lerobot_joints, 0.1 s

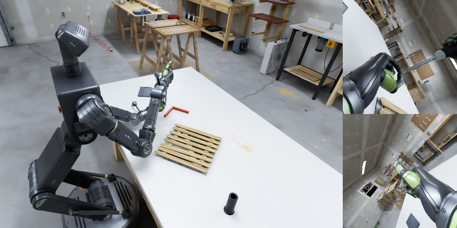R joints 33 5 -33 108 31 -31 86, 516 104 366, 9 99 10, 98 -11 14, 0, tips 69 93 79, 22 38 71, 5 32 60, -12 29 58, -27 39 70. L joints 14 16 -54 96 98 57 15, 520 40 144, 79 -56 24, -58 -82 1, 0, tips 17 -40 106, 19 -53 107, 7 -44 70, -10 -41 62, -22 -40 57. Torso joints 397. Base. Camera -56 -1004 942, 41 70 -59, 88 -48 4
{"right_j1.pos": 33.5, "right_j2.pos": 5.5, "right_j3.pos": -33.2, "right_j4.pos": 108.1, "right_j5.pos": 31.1, "right_j6.pos": -31.3, "right_j7.pos": 85.5, "right_grip.pos": 0, "right_thumb_x.pos": 68.9, "right_thumb_y.pos": 92.9, "right_thumb_z.pos": 79.2, "right_index_x.pos": 21.5, "right_index_y.pos": 38.5, "right_index_z.pos": 70.6, "right_middle_x.pos": 5.4, "right_middle_y.pos": 32.0, "right_middle_z.pos": 59.9, "right_ring_x.pos": -11.5, "right_ring_y.pos": 29.5, "right_ring_z.pos": 57.6, "right_little_x.pos": -27.3, "right_little_y.pos": 38.7, "right_little_z.pos": 70.3, "left_j1.pos": 14.0, "left_j2.pos": 16.2, "left_j3.pos": -54.3, "left_j4.pos": 95.8, "left_j5.pos": 98.2, "left_j6.pos": 56.9, "left_j7.pos": 14.9, "left_grip.pos": 0, "left_thumb_x.pos": 17.4, "left_thumb_y.pos": -39.8, "left_thumb_z.pos": 106.1, "left_index_x.pos": 19.0, "left_index_y.pos": -53.4, "left_index_z.pos": 107.5, "left_middle_x.pos": 6.7, "left_middle_y.pos": -43.6, "left_middle_z.pos": 70.3, "left_ring_x.pos": -9.8, "left_ring_y.pos": -41.1, "left_ring_z.pos": 62.5, "left_little_x.pos": -21.6, "left_little_y.pos": -40.1, "left_little_z.pos": 56.5, "t1.pos": 397.0, "forward.pos": 0.0, "left.pos": 0.0, "turn_left.pos": 0.0}

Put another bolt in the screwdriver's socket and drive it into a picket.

{"right_j1.pos": 37.6, "right_j2.pos": 10.3, "right_j3.pos": -34.6, "right_j4.pos": 108.4, "right_j5.pos": 33.6, "right_j6.pos": -33.5, "right_j7.pos": 90.2, "right_grip.pos": 0, "right_thumb_x.pos": 64.7, "right_thumb_y.pos": 95.2, "right_thumb_z.pos": 79.4, "right_index_x.pos": 21.7, "right_index_y.pos": 39.9, "right_index_z.pos": 66.0, "right_middle_x.pos": 5.4, "right_middle_y.pos": 35.7, "right_middle_z.pos": 56.1, "right_ring_x.pos": -11.9, "right_ring_y.pos": 31.6, "right_ring_z.pos": 53.6, "right_little_x.pos": -27.5, "right_little_y.pos": 39.7, "right_little_z.pos": 68.8, "left_j1.pos": 14.1, "left_j2.pos": 18.6, "left_j3.pos": -53.5, "left_j4.pos": 97.2, "left_j5.pos": 100.7, "left_j6.pos": 54.6, "left_j7.pos": 14.7, "left_grip.pos": 3, "left_thumb_x.pos": 17.4, "left_thumb_y.pos": -34.1, "left_thumb_z.pos": 106.1, "left_index_x.pos": 18.1, "left_index_y.pos": -59.6, "left_index_z.pos": 107.6, "left_middle_x.pos": 6.2, "left_middle_y.pos": -43.6, "left_middle_z.pos": 72.2, "left_ring_x.pos": -9.8, "left_ring_y.pos": -39.2, "left_ring_z.pos": 64.6, "left_little_x.pos": -21.5, "left_little_y.pos": -40.1, "left_little_z.pos": 57.6, "t1.pos": 396.3, "forward.pos": 0.0, "left.pos": 0.1, "turn_left.pos": 0.0}
